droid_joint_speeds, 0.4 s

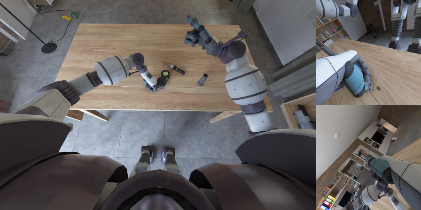R joints 26 37 -16 110 122 -53 23, 557 -82 1161, -42 90 6, 91 42 4, 0, tips 71 123 96, 33 57 70, 7 55 66. L joints 53 36 -66 87 91 -76 -75, 525 85 758, -12 4 -99, 43 90 -1, 0, tips 24 -49 133, 28 -66 135, 8 -54 93. Torso joints 550. Base. Camera 109 3 1503, 36 2 -93, 6 -100 0

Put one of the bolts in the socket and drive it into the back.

[0.00, 0.00, 0.00, 0.00, 0.00, 0.00, 0.00, 1.00, 0.000, 0.000, 0.000, 0.000, 0.000, 0.000, 0.000, 0.000, 0.000, 0.02, 0.01, 0.01, 0.04, 0.01, -0.02, 0.04, 1.00, 0.001, -0.003, -0.001, 0.001, 0.002, -0.001, 0.003, 0.000, -0.013, 0.000, 0.000, 0.000, 0.000]
